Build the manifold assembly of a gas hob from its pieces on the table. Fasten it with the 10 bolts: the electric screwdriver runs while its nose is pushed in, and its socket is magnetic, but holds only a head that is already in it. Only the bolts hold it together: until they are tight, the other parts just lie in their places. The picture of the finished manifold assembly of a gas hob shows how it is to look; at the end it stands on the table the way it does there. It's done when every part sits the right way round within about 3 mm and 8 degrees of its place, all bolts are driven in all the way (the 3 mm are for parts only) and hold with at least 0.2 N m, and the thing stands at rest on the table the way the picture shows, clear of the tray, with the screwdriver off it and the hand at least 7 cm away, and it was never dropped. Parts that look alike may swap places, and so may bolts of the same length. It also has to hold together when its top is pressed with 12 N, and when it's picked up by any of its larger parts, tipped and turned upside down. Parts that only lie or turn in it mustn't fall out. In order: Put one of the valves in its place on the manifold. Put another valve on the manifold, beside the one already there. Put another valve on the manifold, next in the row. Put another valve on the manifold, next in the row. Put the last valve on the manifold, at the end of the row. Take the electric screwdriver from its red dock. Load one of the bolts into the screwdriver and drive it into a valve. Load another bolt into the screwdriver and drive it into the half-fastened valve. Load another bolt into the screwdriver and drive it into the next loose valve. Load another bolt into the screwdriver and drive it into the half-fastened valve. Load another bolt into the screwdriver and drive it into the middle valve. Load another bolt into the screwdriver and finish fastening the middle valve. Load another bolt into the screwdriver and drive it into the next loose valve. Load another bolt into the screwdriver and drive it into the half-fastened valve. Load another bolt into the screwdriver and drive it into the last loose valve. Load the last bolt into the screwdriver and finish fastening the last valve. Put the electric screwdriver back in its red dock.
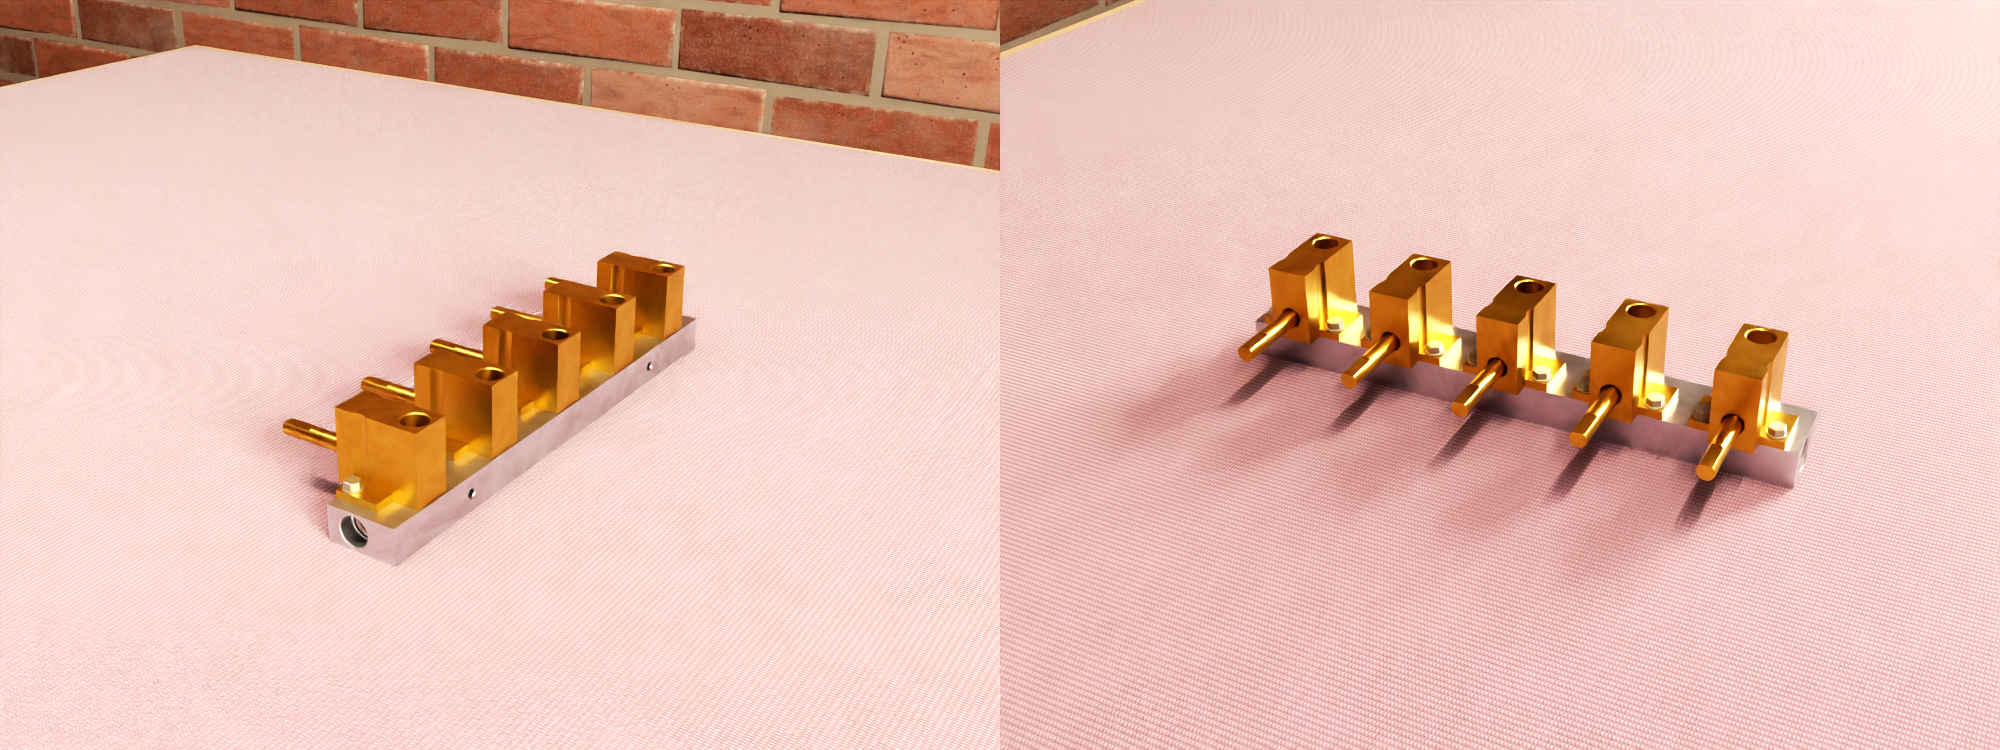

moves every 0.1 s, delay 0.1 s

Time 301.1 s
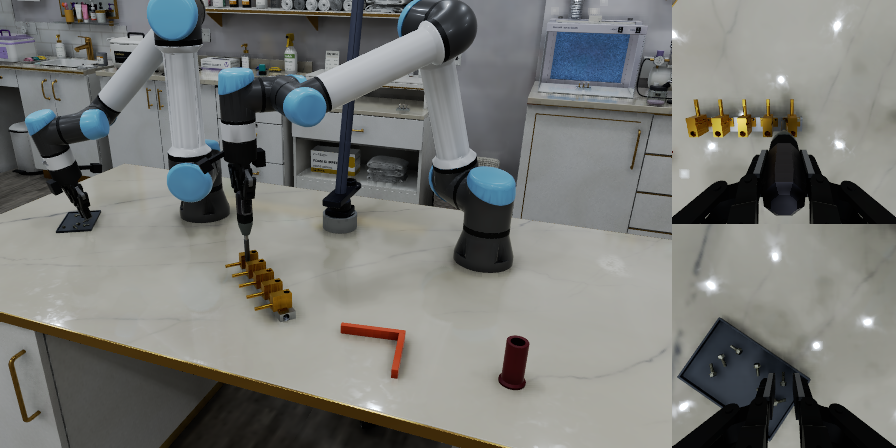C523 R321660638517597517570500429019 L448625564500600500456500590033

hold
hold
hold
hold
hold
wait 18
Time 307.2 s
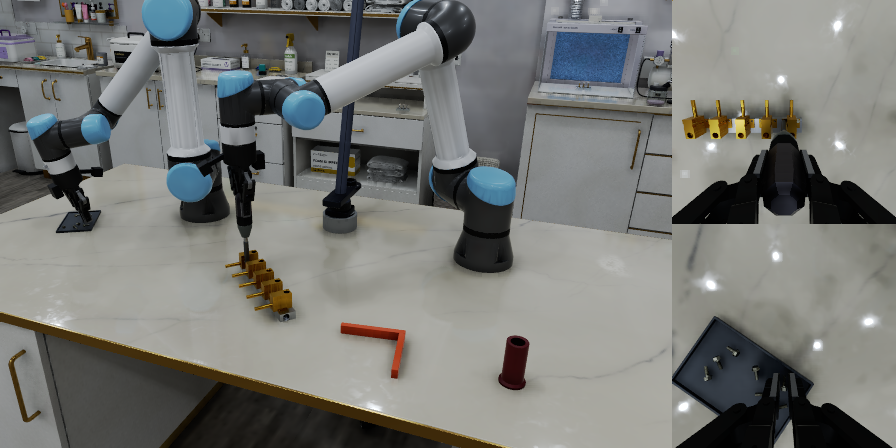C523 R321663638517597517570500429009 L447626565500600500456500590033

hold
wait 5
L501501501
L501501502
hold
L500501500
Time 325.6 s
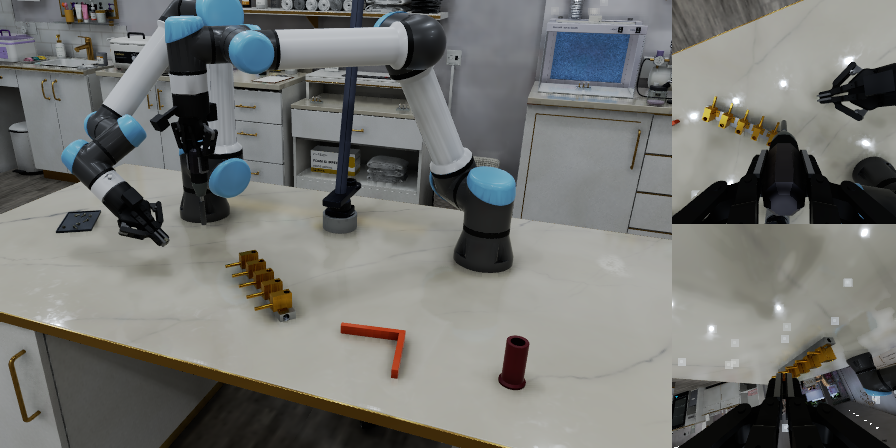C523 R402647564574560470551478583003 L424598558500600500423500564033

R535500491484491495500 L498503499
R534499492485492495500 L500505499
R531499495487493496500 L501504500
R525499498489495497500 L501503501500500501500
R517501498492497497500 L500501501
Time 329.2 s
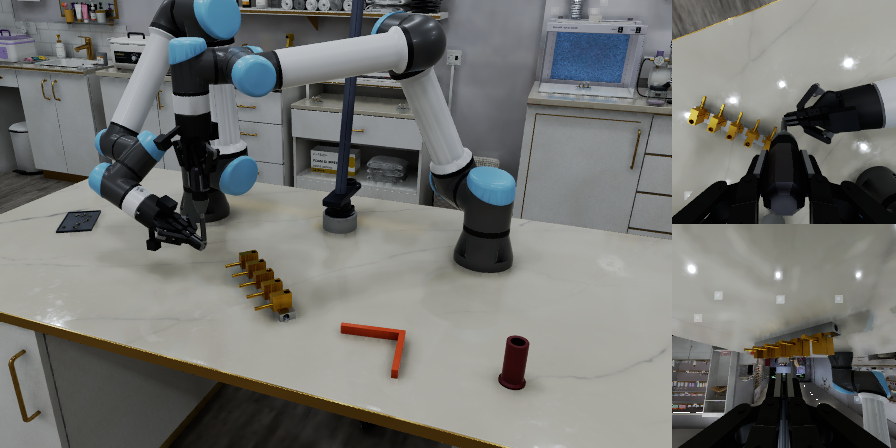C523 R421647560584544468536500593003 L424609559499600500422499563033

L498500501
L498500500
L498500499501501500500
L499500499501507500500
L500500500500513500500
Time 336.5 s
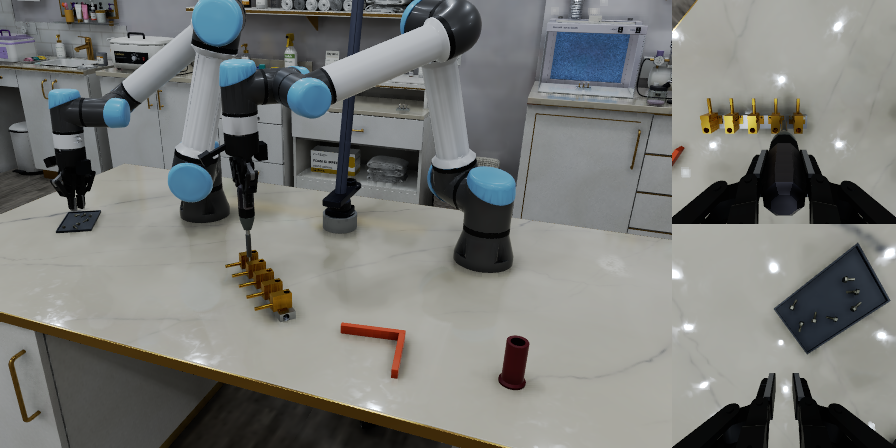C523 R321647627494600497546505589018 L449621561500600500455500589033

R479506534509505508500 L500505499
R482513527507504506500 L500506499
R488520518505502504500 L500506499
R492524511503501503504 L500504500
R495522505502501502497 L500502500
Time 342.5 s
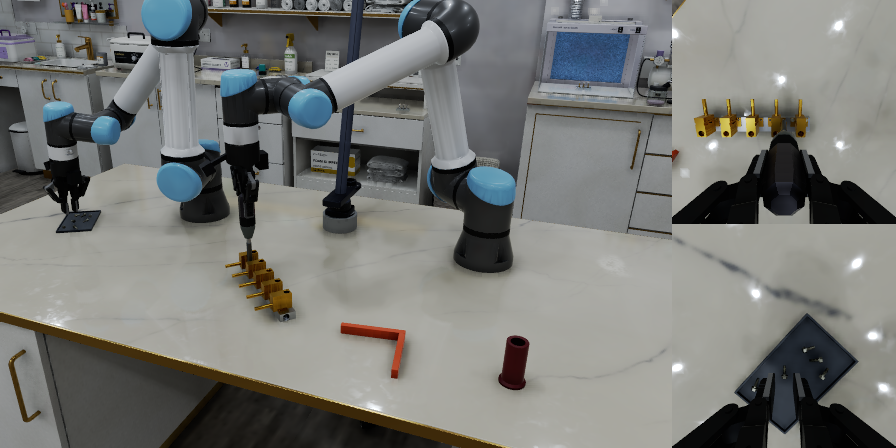C523 R307660645492599507562500579020 L450625560500600500455500589033

R499504502
hold
hold
hold
R500500500
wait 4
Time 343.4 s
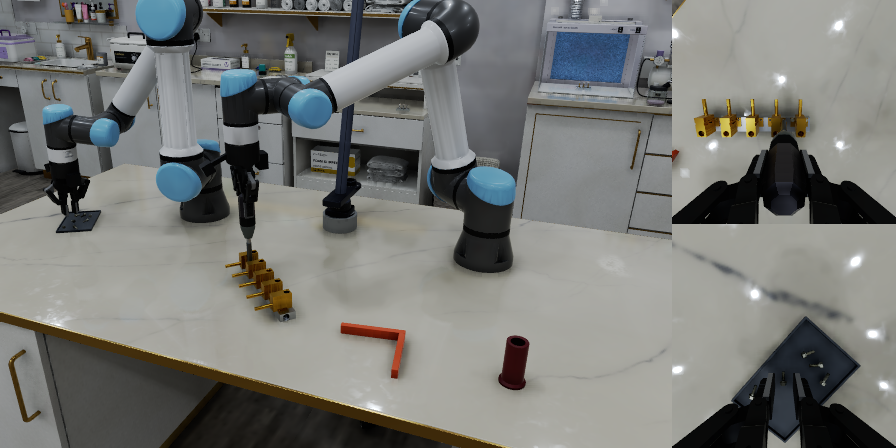C523 R307661646492599507562500578020 L450625560500600500455500589033

hold
hold
hold
hold
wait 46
R500500500499500500503
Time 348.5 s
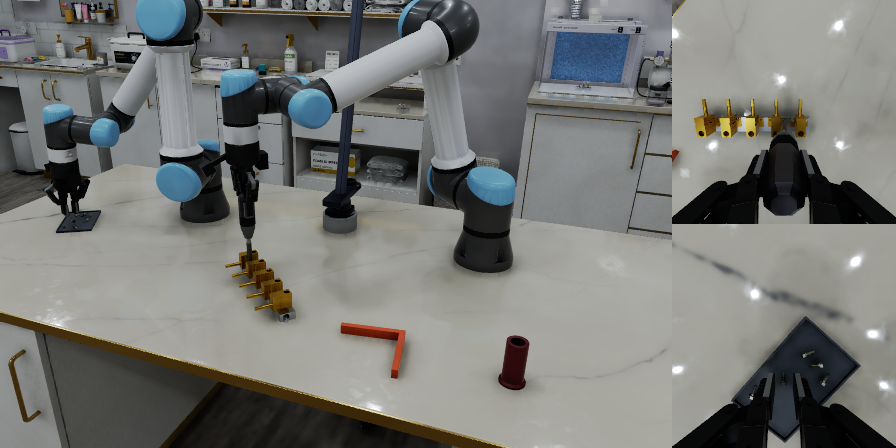C523 R307661646492599507562500578020 L450625560500600500455500589033

R499501500499500500503 L500500499
R499503500500500500493 L500501499
R499505500 L500503499
R500505500500500500493 L500503500
R500505500 L500502500
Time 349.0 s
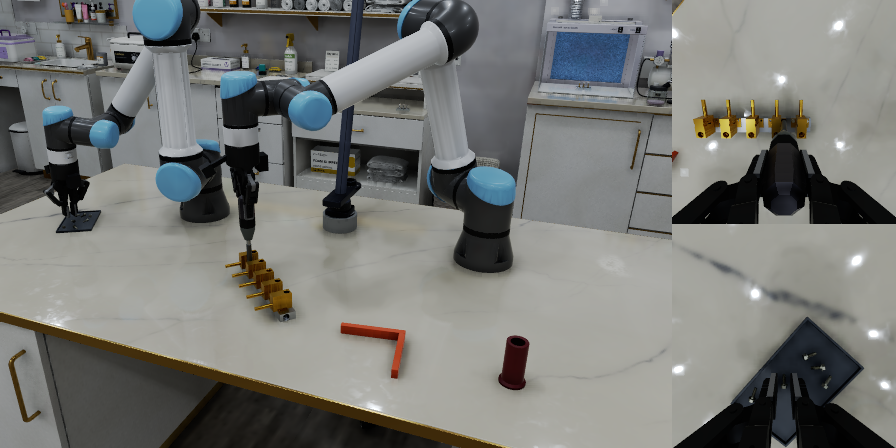C523 R306662646492599506562500578011 L450626560500600500455500589033

R499505500500499500500
L500500500
R500501500
R500501500
R500501500500500500503
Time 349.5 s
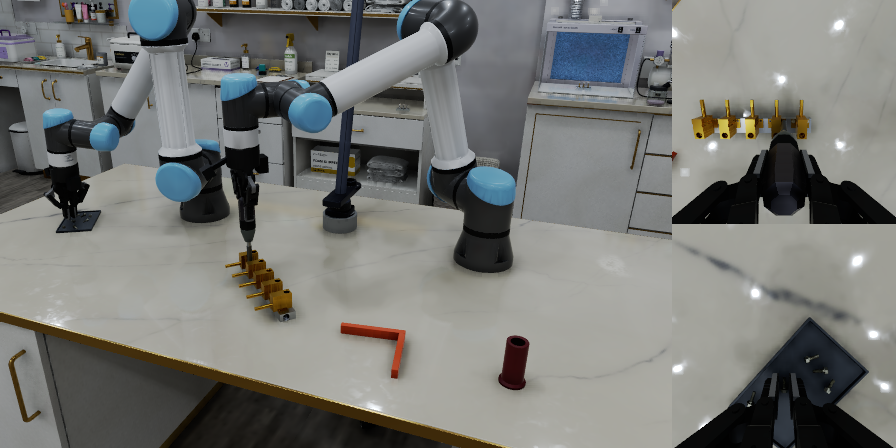C523 R306664646492599506561500579011 L450627560500600500455500589033

hold
R500500500500500500495
hold
hold
hold
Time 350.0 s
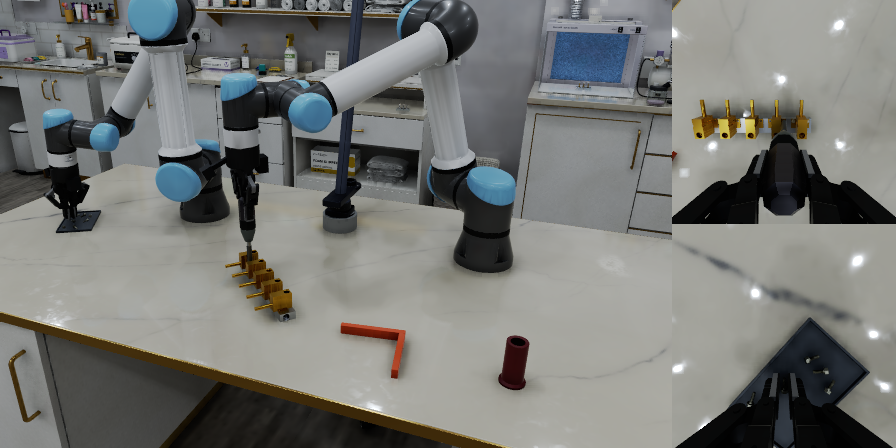C523 R306664646492599506561500579009 L450627560500600500455500589033

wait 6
L500500501
R500501500 L500501501
R500502500 L500502501
R500503500 L500504500
R500504500 L500504500
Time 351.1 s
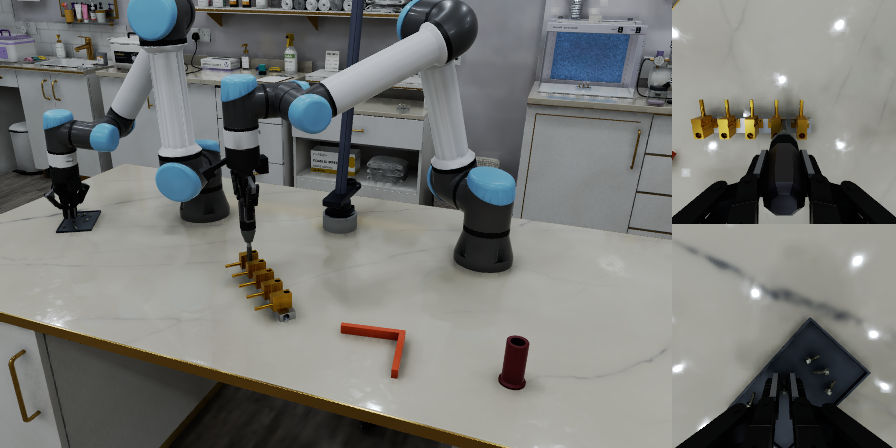C523 R306665646492599506561500579009 L450628560500600500455500589033

R500504500 L500504500
R500503500 L499504500
R499502500
L500504500
R500501500
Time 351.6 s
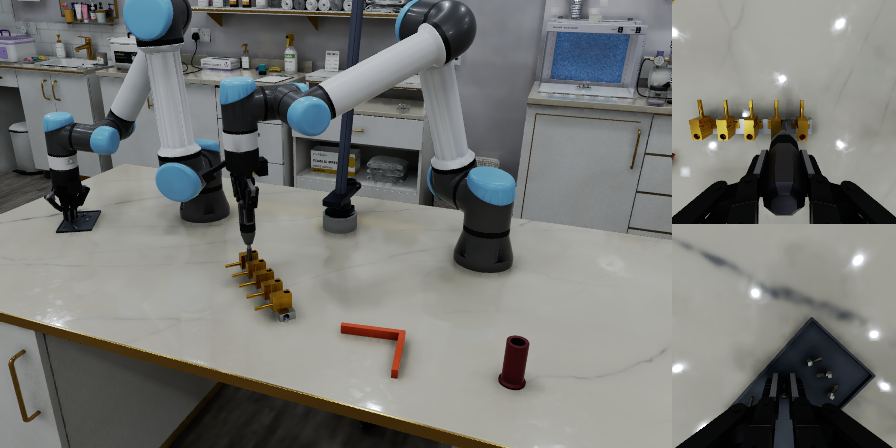C523 R306666646492599506561500579009 L450629560501600500455500589033

L501504500
R500502500500500500495
R500502500500500500495
R500502500500500500491
R501499500
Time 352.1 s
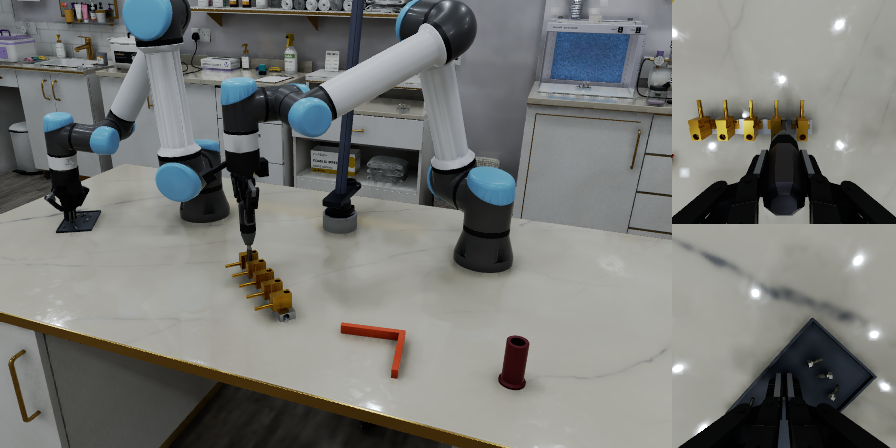C523 R306666646492599506561500579003 L450629560500600500455500589033

hold
R500502500 L501504500
hold
L501504500
L500504500
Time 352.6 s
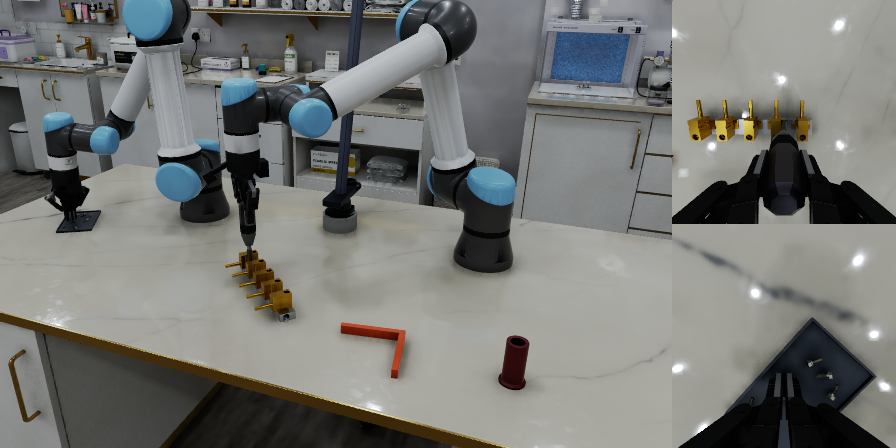C523 R306666646492599506561500579002 L450629560500600500455500589033

L500504500
L500504500
hold
L500504500
hold
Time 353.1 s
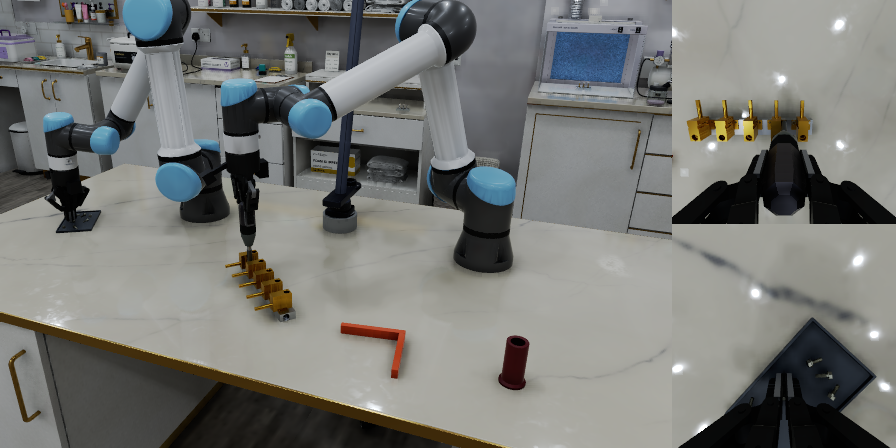C523 R306666646492599506561500579002 L450630560500600500455500589033

L500504500
hold
L500504500
L500504500
hold
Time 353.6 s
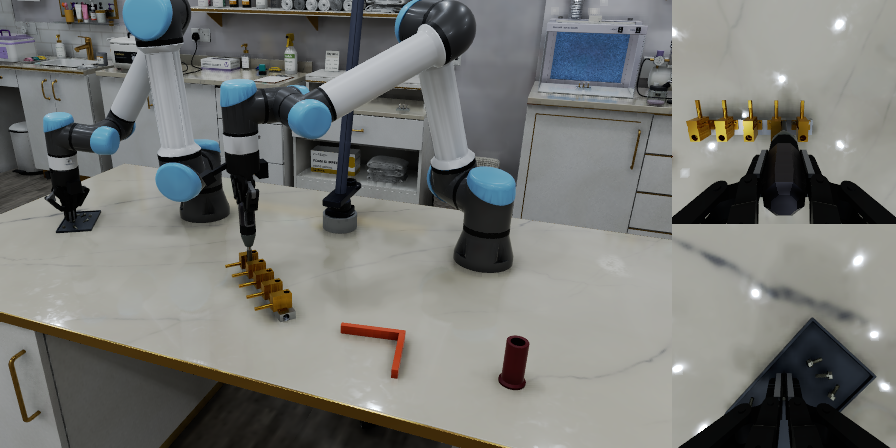C523 R306666646492599506561500579002 L450630560501600501455500589033

hold
hold
hold
hold
hold
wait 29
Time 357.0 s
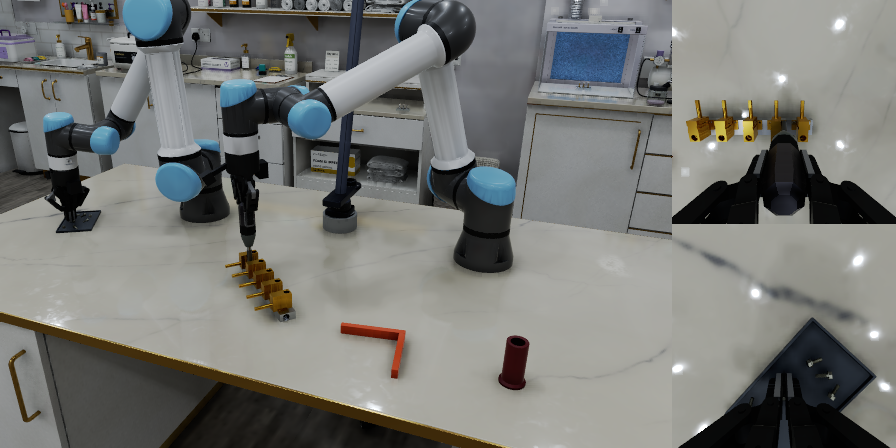C523 R306666646492599506561500579002 L450630560501600501455500589033

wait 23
R500501500
R500499501
R500495501
R501485501 L501502500
R501475501 L501501500
R501468498500500499500 L501500501
R502466493499499498500 L500499501
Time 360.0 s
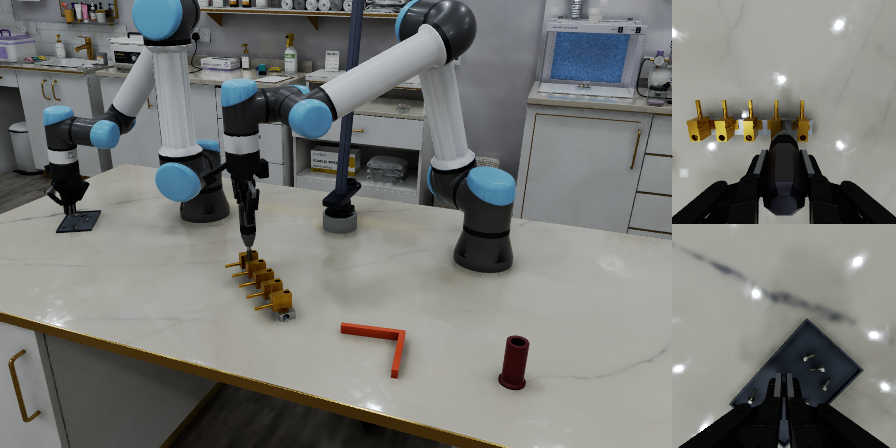C523 R306659646491599506561501579002 L450630560500600500455500589033

R505471485497498497500 L501498500
R510480476495496496500 L501496499
R516491468493495494500 L500494499
R520498462491494493500 L500493500
R524503459490493492500 L500493501
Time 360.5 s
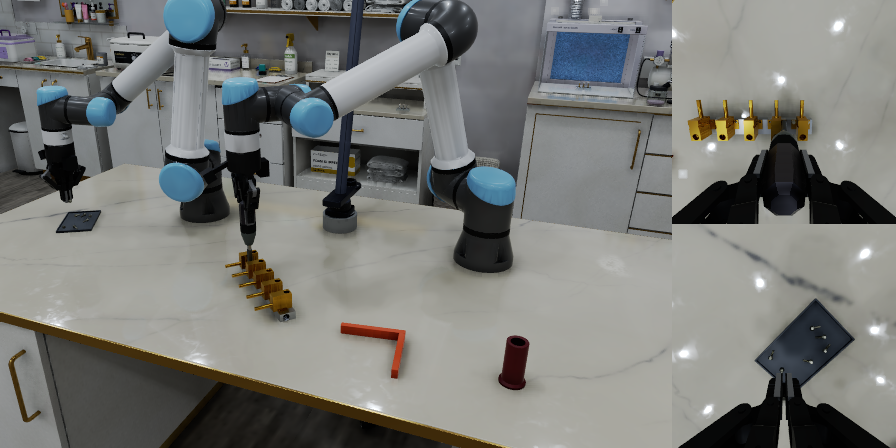C523 R312648634498600498556503583002 L450628560500600500455500589033

R526504457490493491500 L500492501
R528503457490494490500 L500489501
R529501458490494490500 L499486501
R530498459490494490500 L499482501
R531497460490494490500 L499480500
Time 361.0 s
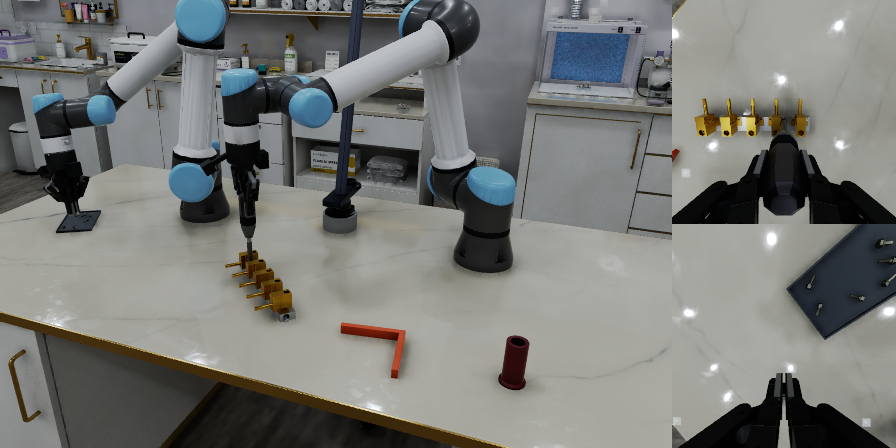C523 R327649611516597482547509588002 L450623560500600500455500589033

R532497463490495489500 L497478500
R534497466491495489500 L494478499500499500500
R537496468492495489500 L490480498500497500500
R540494469492495488500 L486482498500495500500
R540495470492496487500 L482485499500494500500
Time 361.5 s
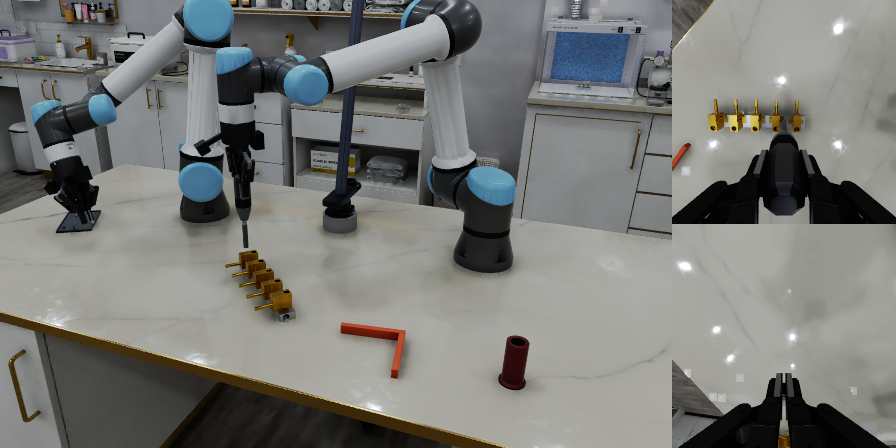C523 R346647592536588471540514591002 L446612560500600500452500588033

R540498470493496487500 L479486498500494500500
R542500471493496487500 L478486498500493500500
R545501472494497487500 L478487497500492500500
R546503475494497486500 L479487497500492500500
R546504478495497486500 L480486497501493500500
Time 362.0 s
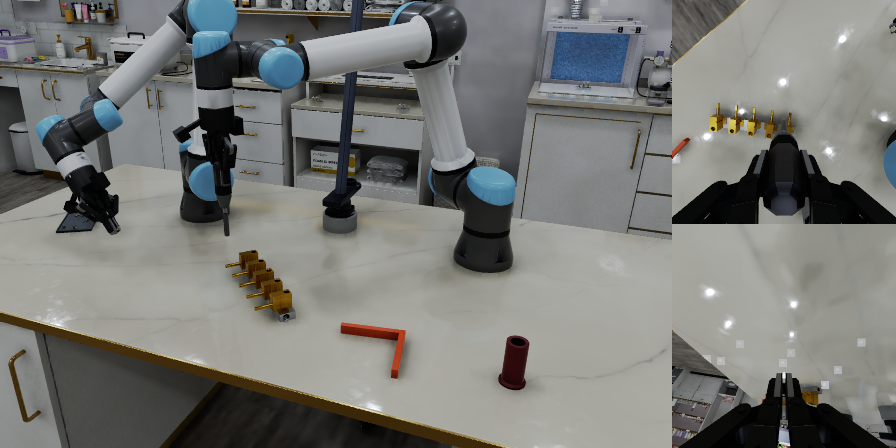C523 R369646576557574465537515592002 L435604559501600500441501581033

R546504480495498485500 L480486498501493501500
R546503480496498485500 L481488499500492501500
R547502482497498485500 L485491500500493500500
R548501486498498485500 L488493500500495500500
R547500489498499485500 L492499499500497500500
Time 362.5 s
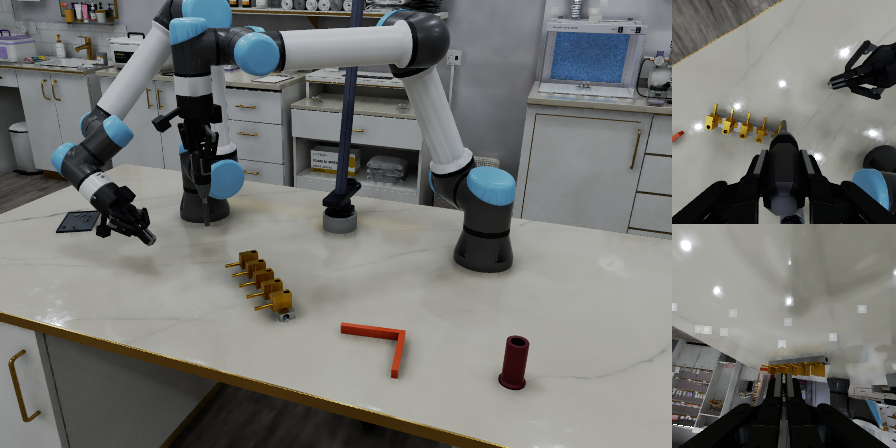C523 R395647566576554465536511593002 L425598558500600500431500572033

R547499491499500485500 L496503500500498500500
R543498492500500486500 L499505500
R537498493501500487500 L500505500
R527500496501500490500 L500504500
R519501497501500494500 L500502501
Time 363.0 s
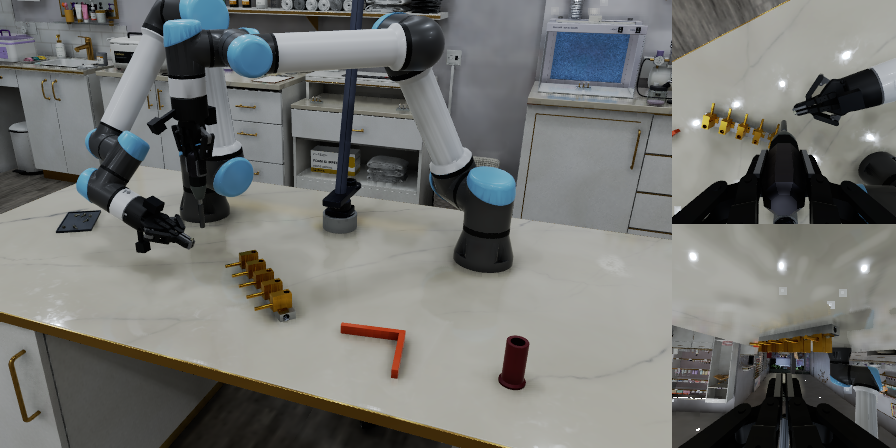C523 R417647561587534466536502593002 L424600558500600500429500570033

R510501499500500497500
hold
hold
hold
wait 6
L499501501
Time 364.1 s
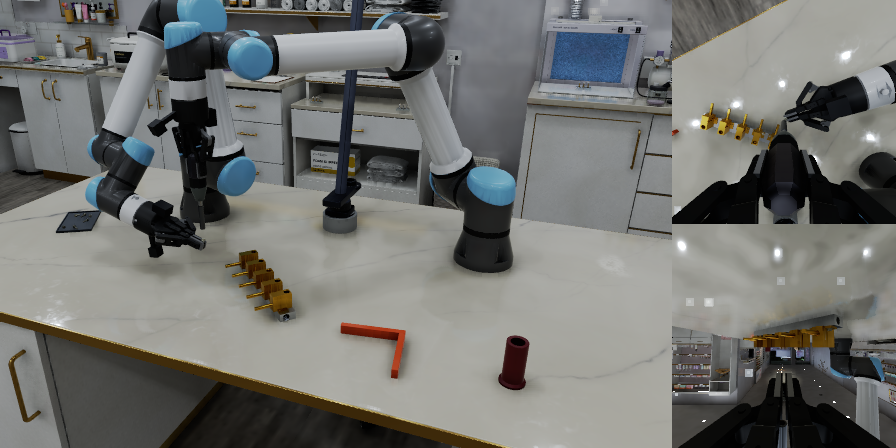C523 R421647561589531466536500593002 L424601558500600500429500571033

L499504502
L499507502
L499509502
L499509501
L500508501
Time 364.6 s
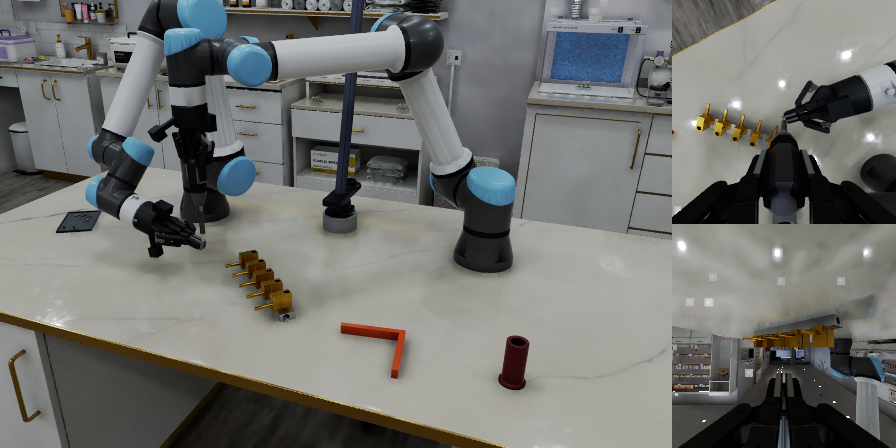C523 R421647561589531466536500593002 L423605559500600500429500571033

L500506501
L500503501
L500501500
L500501500
L500500499
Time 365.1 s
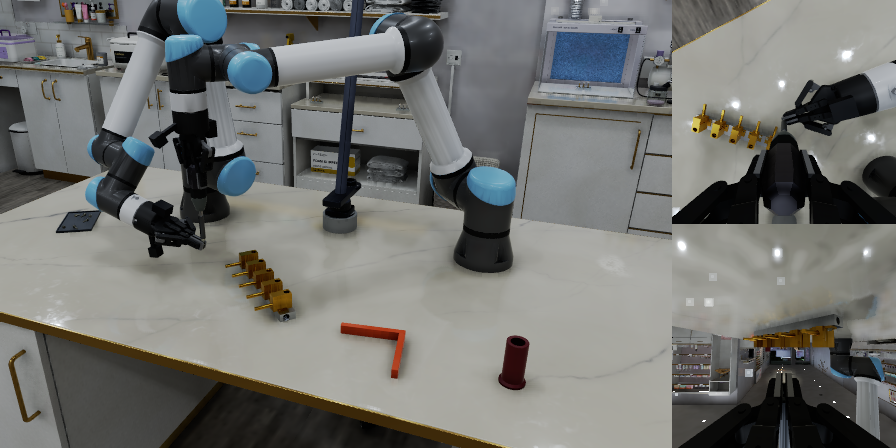C523 R421647561589531466536500593002 L423608559500600500429500571033

L500500498
R500499500 L501500499
L501500501
L501500502
hold
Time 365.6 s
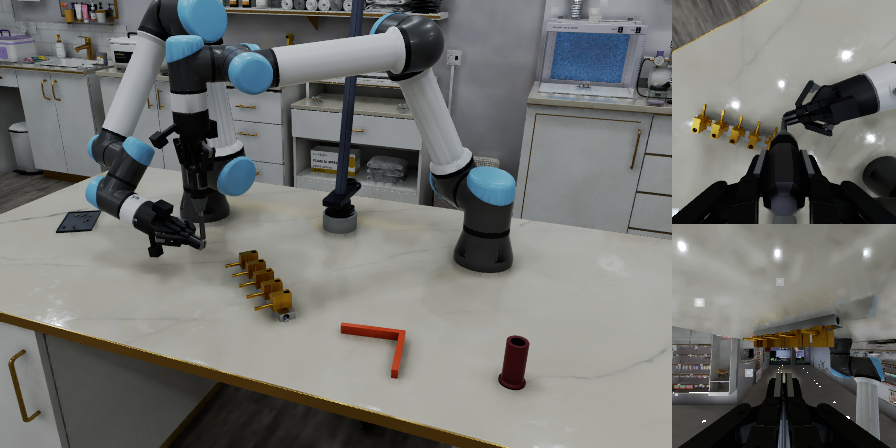C523 R421647561589531466536500593002 L423608559500600500429500571033

L500500501
L499500501
L498500500
L499500499
L500500499501506501500
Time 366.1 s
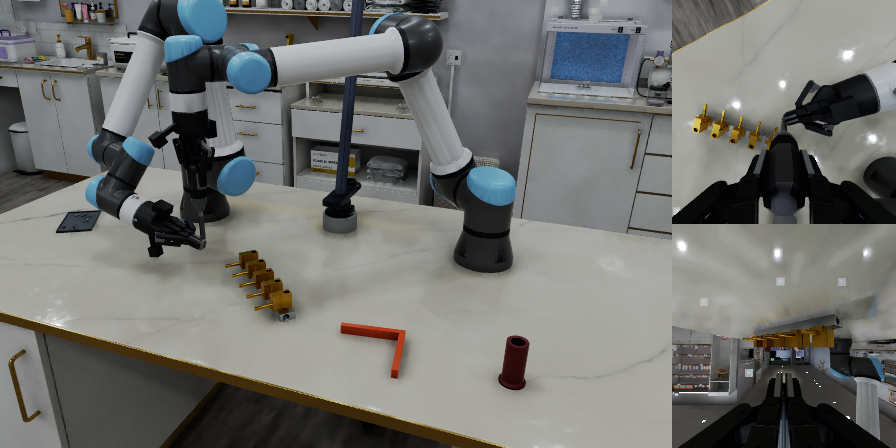C523 R421647561589531466536500593002 L423608559501600500429501571033

L501500500500514501500
L501501500500517500500
L500500500500516500500
L500499500500506500500
L500500501500495500500
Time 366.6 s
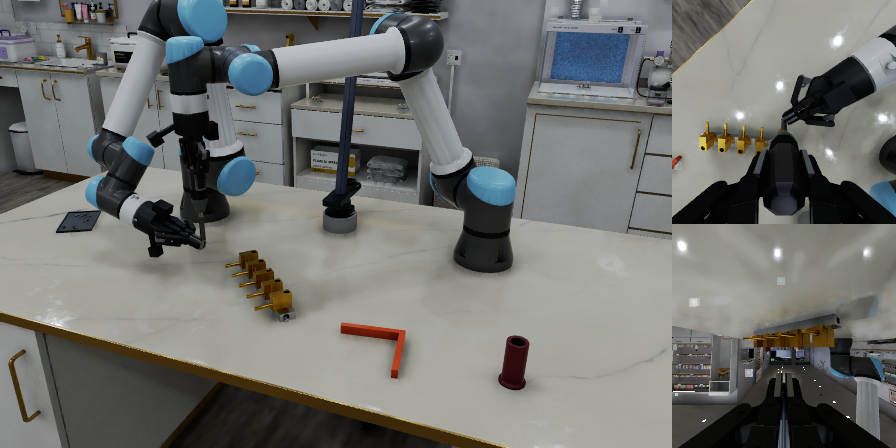C523 R421647561589531466536500593002 L423608559500600500447500585033

L500500500500489500500
L500499500500488500500
L500499500500489500500
L500500500500490500500
L500500499
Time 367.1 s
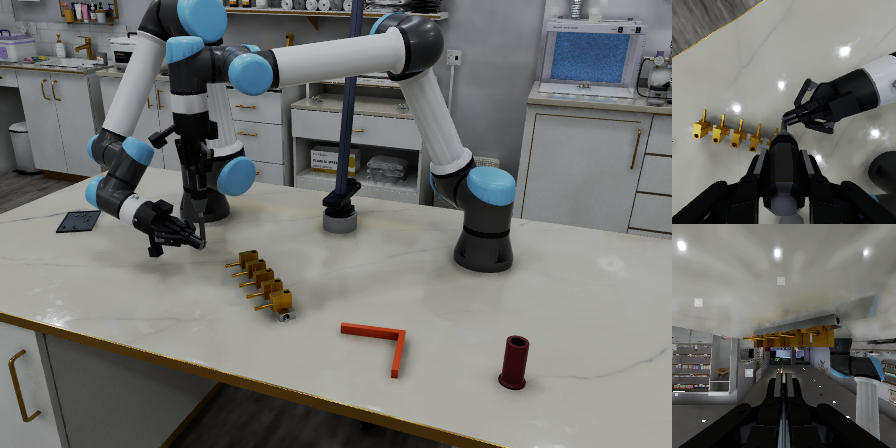C523 R421647561589531466536500593002 L423608559500600500431500572033

L500501499500501500500
L500501499500503500500
hold
hold
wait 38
R500500500500500500514
